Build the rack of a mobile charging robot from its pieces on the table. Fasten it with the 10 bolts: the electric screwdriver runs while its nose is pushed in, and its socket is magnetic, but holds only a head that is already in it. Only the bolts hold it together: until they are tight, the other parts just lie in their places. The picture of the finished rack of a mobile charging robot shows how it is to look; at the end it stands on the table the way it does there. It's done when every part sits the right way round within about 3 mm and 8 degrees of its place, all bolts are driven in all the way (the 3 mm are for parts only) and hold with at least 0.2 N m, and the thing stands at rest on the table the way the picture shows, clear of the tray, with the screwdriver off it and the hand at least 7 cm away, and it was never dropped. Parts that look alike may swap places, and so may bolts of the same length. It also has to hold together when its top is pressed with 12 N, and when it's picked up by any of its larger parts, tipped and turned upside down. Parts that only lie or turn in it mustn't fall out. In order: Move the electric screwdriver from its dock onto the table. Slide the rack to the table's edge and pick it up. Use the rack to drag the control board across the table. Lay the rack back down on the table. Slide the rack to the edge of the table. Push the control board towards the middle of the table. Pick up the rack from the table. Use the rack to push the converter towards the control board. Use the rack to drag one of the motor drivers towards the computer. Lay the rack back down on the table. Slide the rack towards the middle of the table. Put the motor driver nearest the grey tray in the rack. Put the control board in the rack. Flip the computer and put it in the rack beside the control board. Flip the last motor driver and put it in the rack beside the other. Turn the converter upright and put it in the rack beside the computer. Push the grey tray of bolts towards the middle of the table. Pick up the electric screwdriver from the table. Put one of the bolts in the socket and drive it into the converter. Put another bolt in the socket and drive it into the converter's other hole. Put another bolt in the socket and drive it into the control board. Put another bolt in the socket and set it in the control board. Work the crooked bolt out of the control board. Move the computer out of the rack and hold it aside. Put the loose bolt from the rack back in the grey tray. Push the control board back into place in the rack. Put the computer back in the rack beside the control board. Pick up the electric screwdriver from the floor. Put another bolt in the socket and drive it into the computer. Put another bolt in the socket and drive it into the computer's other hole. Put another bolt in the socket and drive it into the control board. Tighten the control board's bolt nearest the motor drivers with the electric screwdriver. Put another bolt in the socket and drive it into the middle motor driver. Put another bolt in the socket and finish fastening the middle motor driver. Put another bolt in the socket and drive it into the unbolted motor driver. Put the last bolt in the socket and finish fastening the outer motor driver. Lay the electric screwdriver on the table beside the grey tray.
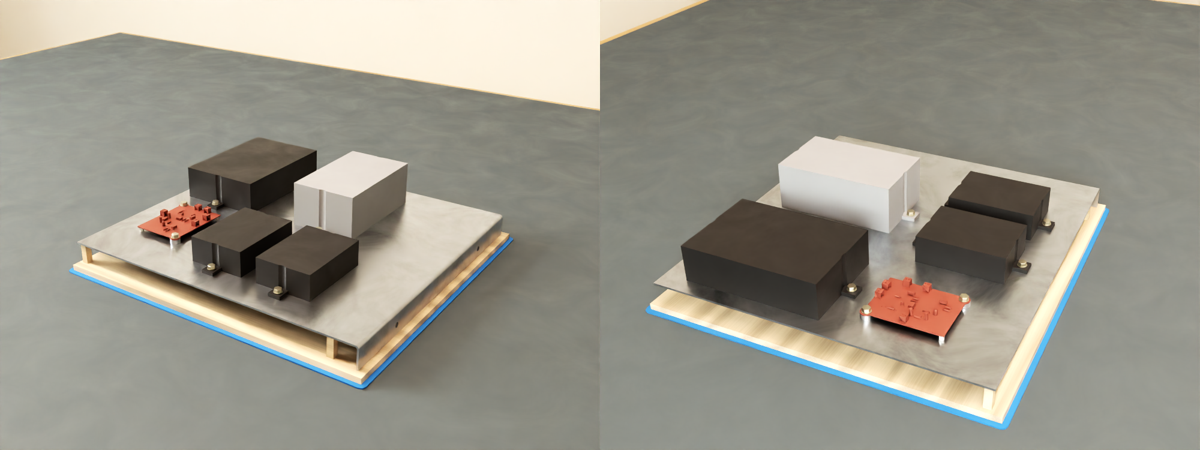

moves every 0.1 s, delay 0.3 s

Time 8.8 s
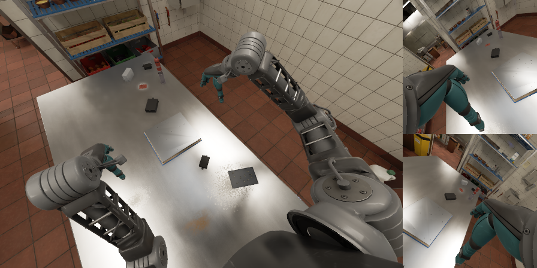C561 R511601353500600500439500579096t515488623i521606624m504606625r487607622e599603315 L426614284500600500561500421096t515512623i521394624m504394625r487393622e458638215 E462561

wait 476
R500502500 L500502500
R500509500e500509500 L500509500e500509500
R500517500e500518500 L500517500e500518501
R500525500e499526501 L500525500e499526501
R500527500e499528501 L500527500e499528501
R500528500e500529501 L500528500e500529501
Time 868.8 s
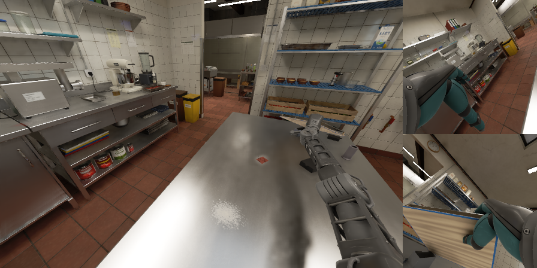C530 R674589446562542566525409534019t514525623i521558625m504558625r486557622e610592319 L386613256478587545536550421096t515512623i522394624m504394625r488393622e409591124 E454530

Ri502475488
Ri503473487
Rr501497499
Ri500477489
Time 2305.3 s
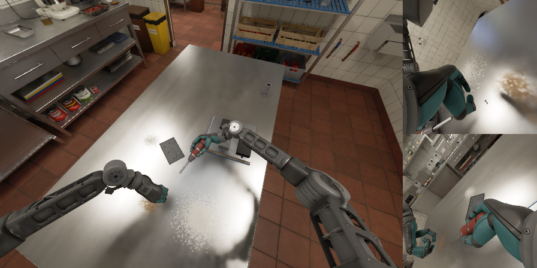C558 R494650319442531425435537566027t514526624i523567625m505568626r489543556e591609267 L455657275524594525425502566001t518465606i518441608m506457574r490460566e363595223 E501558

R501499500
hold
hold
hold
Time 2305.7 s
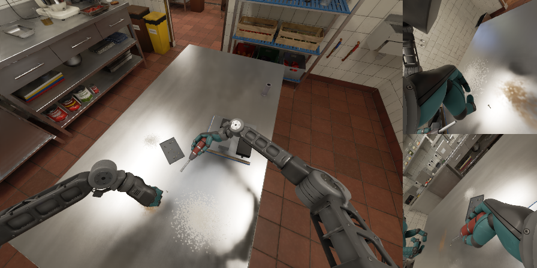C558 R495649320442531425435537566027t514526624i523567625m505568626r489543556e591609268 L453650272524594525425502566002t518466606i518441608m506457575r490460566e361588221 E501558

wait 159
R500498500501500499500 L500500501500499500500
R500495499503501497500e508492501 L500501501499496500500
R500492498506502493500 L500502502497492500500
R501489497509503490500t505531488 L500503504495488499500
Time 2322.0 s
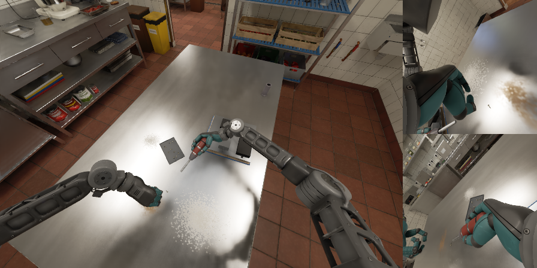C558 R495649319442531425435537566027t514526624i523567625m505568626r489543556e591609268 L453650272524594525425502566002t518466606i518441608m506457575r490460566e361588221 E501558

R501486495511503488500 L500504505494485499500
R501484494512503487500 L500504505493483499500
R500484494512503486500 L500504504493483499500
R500484495512504486500 L500504504493483499500
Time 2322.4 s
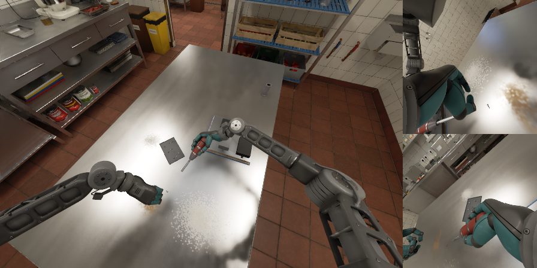C558 R495646319444544430441537572027t515526624i523567625m505568626r489543556e596604268 L453651273522595523417506556002t518466606i518441608m506457575r490460566e360588220 E501558

R500484495512504487500e510469506 L500504504493483500500
R500484494512503487500 L500504504492483500500
R500484494511503486500 L500504504493483499500
R499484494511503486500 L499504505493483499500
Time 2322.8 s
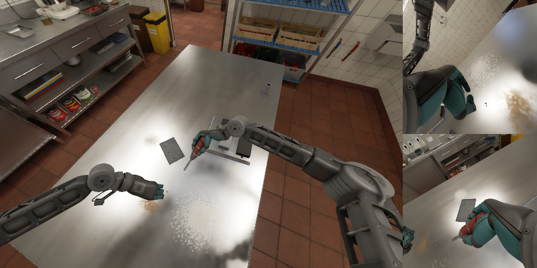C558 R495641317451566443452535581027t515526624i523568625m505568626r489543556e603594269 L453653274518597518406511533002t518466606i518441608m506457575r490460566e360586218 E501558

R499485494512503486500 L499504504493483499500
R499485494512503487500 L499504505493483499500
R499485494512504487500 L500504504493483500500
R499485494512504486500 L499504504493482500500
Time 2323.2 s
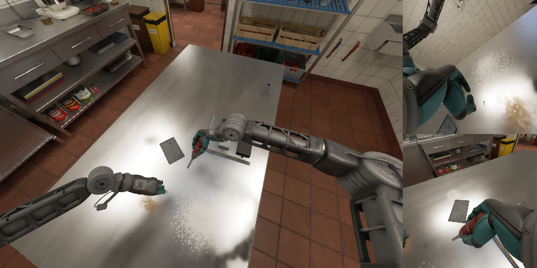C558 R496635315463583457462529588027t515526624i523568625m505568626r489543556e605582272 L453655276515598511401514508002t518466606i518441608m506457575r490460566e359585217 E501558

R499486494512503486500 L500504504493482499500
R498486494512503486500 L499505504493483499500
R499487494511503487500t503530489 L500505504493483499500
R499488494510503488500e483481508 L500504504493483500500
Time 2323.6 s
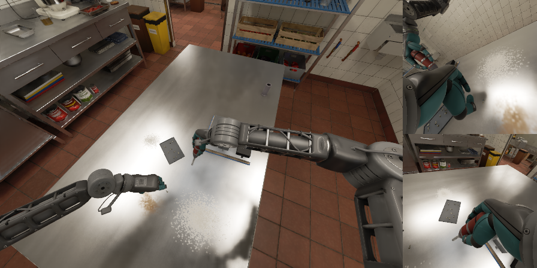C558 R496630313479594475472519594027t515526624i523568625m505568626r489543556e602574274 L452656277514599504403514481002t518466606i518441608m506457575r490460566e359584217 E501558

R499490496509503490500 L500504504493483500500
R499493497506502493500 L499504503493483499500
R500495499 L499504503493482499500
R500498499501500499500 L500504503493482499500
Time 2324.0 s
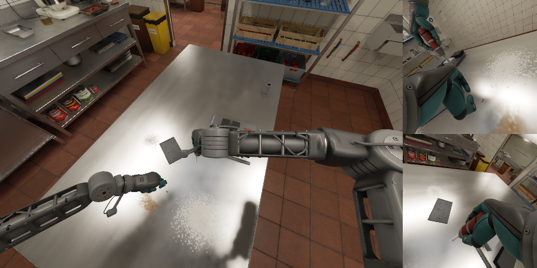C558 R496625311495599491479508597027t516526624i523568625m505568626r489543556e596567278 L452658278515599497410512457002t518466606i518441608m506457575r490460566e359584216 E501558

L501504503493483499500
R500499500 L500504503493483500500
Rt502531489 L499509504494485500500
L500517505495489500500e504511503
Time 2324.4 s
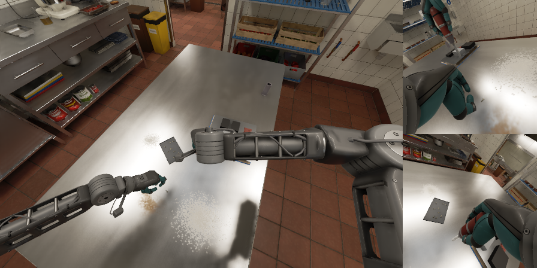C558 R498624310499600495481505598027t516526624i523568625m505568626r489543556e594564278 L454660279517598491424508436002t518466606i518441608m506457575r490460566e360585216 E501558

L501523504497494500500
L502524502
L502519500
L501509499
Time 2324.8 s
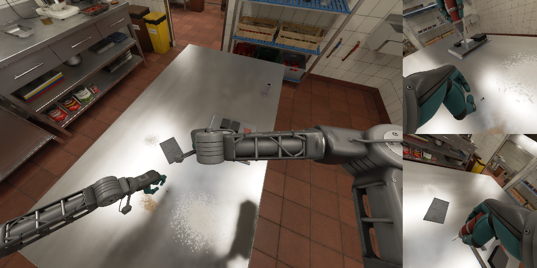C558 R496623310499600495480505598027t515526624i523567625m505568626r489543556e593564279 L452665281520597486437502422002t518466606i518441608m506457575r490460566e360588216 E501558

hold
hold
hold
hold
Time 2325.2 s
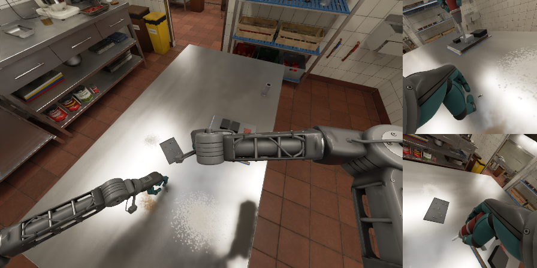C558 R496624310499600495480505598027t515526624i523567625m505568626r489543556e593564279 L453671281520597486438502422002t518466606i518441608m506457575r490460566e361593217 E501558

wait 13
Rt502531489
hold
hold
hold
hold
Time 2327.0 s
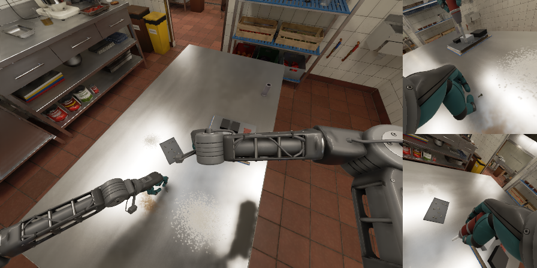C558 R496624310499600495480505598027t514526624i523567625m505568626r489543556e593564279 L453671281520597486438502422002t518466606i518441608m506457575r490460566e361593217 E501558

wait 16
L502502499
L505507496
L508512493
L509514493
L507513495
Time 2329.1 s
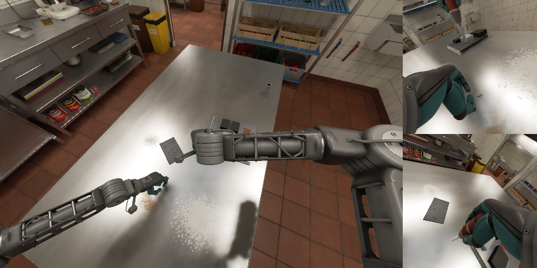C558 R496624310499600495480505598027t514526624i523567625m505568626r489543556e593564279 L453672280520597486438502422002t518466606i518441608m506457575r490460566e362593217 E501558

L503512498
L500509500
L500505500
hold
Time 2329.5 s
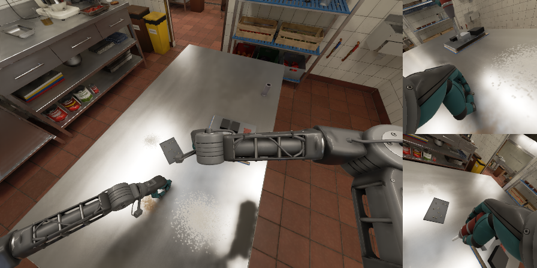C558 R496624310499600495480505598027t514526624i523567625m505568626r489543556e593564279 L456677278520597486438501422002t518466606i518441608m506457575r490460566e363598216 E501558

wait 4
Lt500497501i501504500
L500500500t500496501i501505500
hold
L501500501i500505500
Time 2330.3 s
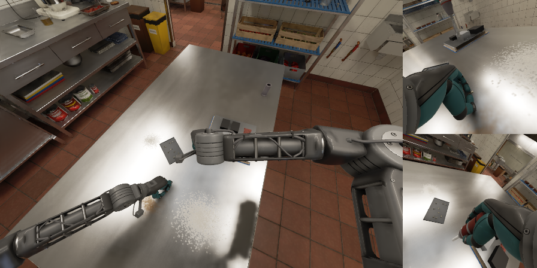C558 R496624310499600495480505598027t514526624i523567625m505568626r489543556e593564279 L456679278520597486438501422002t518465606i518441608m506457575r490460566e364599216 E501558

Lt499498500i500504500
L501500501
Lt500496500
Lt500500499
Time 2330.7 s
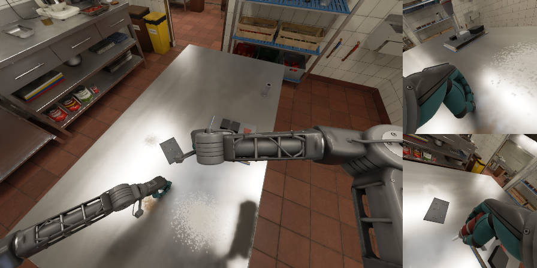C558 R496624310499600495480505598027t514526624i523567625m505568626r489543556e593564279 L456679278520597486438501422000t518462607i519447608m506457575r490460566e364599216 E501558

Lt501498499i501503498m500500499r500500499
Lt500496497i501506496m500500497r500500497
Lt500495497i501507496
Rt504531489 L500497500i501506496m500500497r500500497
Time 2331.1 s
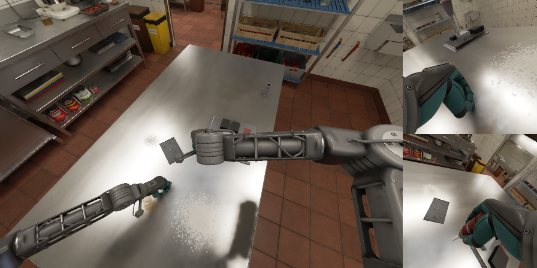C558 R496624310499600495480505598027t514526624i523567625m505568626r489543556e593564279 L456679278520597486438501422000t518461606i519448609m506457574r490460566e364599216 E501558

L500494500t500494497m500500497r500500497
L500491501t501494497m500500497
L500490501m500500497r500500497
L499492501m500500497r500499497
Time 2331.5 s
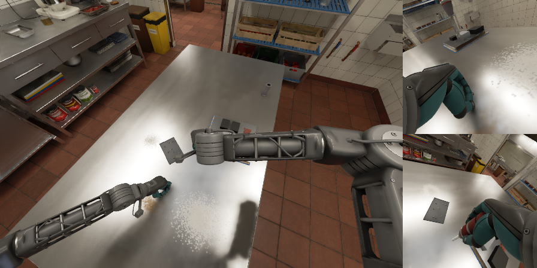C558 R496624310499600495480505598027t514526624i523567625m505568626r489543556e593564279 L456678278520597486438502422000t518461606i519449608m507457571r490460562e364599216 E501558

Lm500500497
L500499500m500500497r500499498
Li501506496m500500497r500499498
Lm500499498
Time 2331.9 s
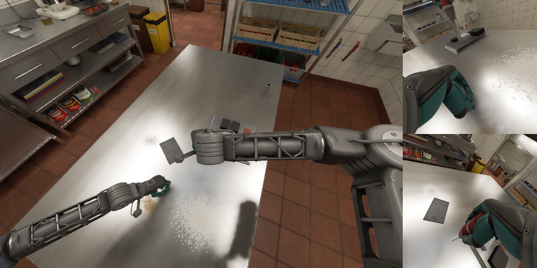C558 R496624310499600495480505598027t515526624i523567625m505568626r489543556e593564279 L456675278520597486438501422000t518461606i519449608m507457567r490459559e363597216 E501558

Lm500499498r500499499
Lm500499499r500499499
hold
L500500500500497500500
L500501500500492499500
Rt503531489 L500501499500488500500
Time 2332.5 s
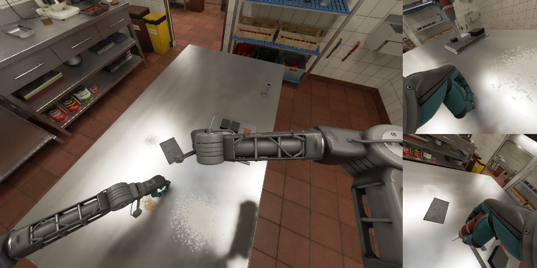C558 R496624310499600495480505598027t515526624i523567625m505568626r489543556e593564279 L456675278520597486438501422000t518461606i519449608m507456563r490457556e363597216 E501558

L500502498500484500500
L501501498500482500500
L500502498500481500500
L500501499500481500500
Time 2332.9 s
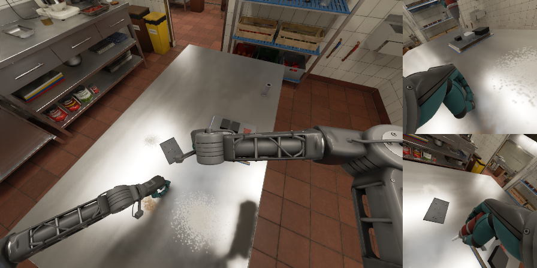C558 R496624310499600495480505598027t515526624i523567625m505568626r489543556e593564279 L456675278521597488446502416000t518461606i519449608m507455563r490457556e363598214 E501558

L500501499500480500500
L501501499500480500500
L501501499500481501500
L500500499501481501500
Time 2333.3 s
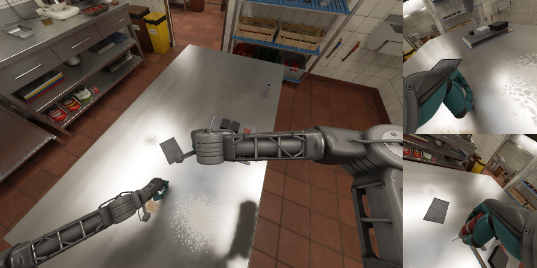C558 R496624310499600495480505598027t515526624i523567625m505568626r489543556e593564279 L456676277524597494470501405000t518461606i519449608m507455563r490457556e365603209 E501558

L500500499501481500500
L500500498500481500500e515521488
L501500498500481500500
L501500499500481500500
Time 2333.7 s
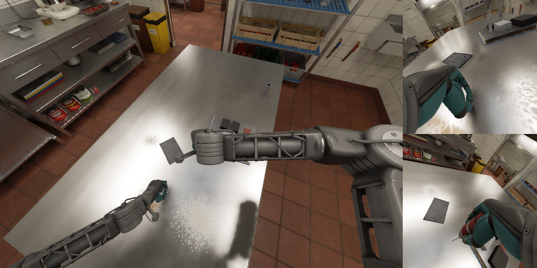C558 R496624310499600495480505598027t515526624i523567625m505568626r489543556e593564279 L457676277524597501497501400000t518461606i519449608m507455563r490457556e369611203 E501558

L501500499500481500500
L501501498500481501500
L501500498500481501500
L501500499500481500500e525521493
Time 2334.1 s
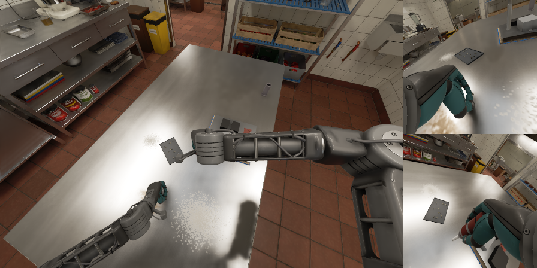C558 R496624310499600495480505598027t515526624i523567625m505568626r489543556e593564279 L457676277524597507524502403000t518461606i519449608m507455563r490457556e376620197 E501558

L501500499500481500500
L501500499500481501500
L501500499500481501500
L502500499500481500500
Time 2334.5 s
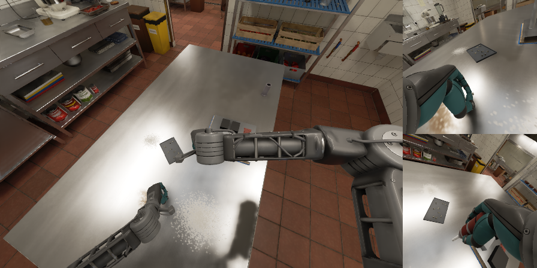C558 R496624310499600495480505598027t515526624i523567625m505568626r489543556e593564279 L457676276521597513550501413000t518461606i519449608m507455563r490457556e386629193 E501558

L501500499500481500500e528516498
L501501499500481500500
Rt502531489 L501501499500481500500
L501501499500482500500
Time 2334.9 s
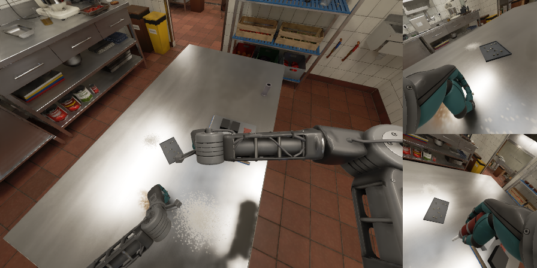C558 R496624310499600495480505598027t515526624i523567625m505568626r489543556e593564279 L457676276516597518571502430000t518461606i519449608m507455563r490457556e397637190 E501558

L501501500500484501500
L500503500500489501500
L500507500500494500500
L499509500t500497498i501503498
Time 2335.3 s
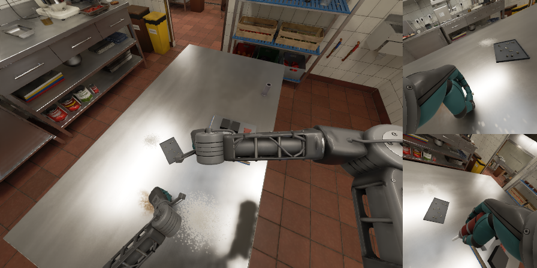C558 R496624310499600495480505598027t514526624i523567625m505568626r489543556e593564279 L457676275511597522587501451000t518461606i519449608m507455563r490457556e409642189 E501558

Lt500499500i500501500
Lt500502500i500498500
Lt500504500i499496500
Lt500508500i499490500m500501502r500501502
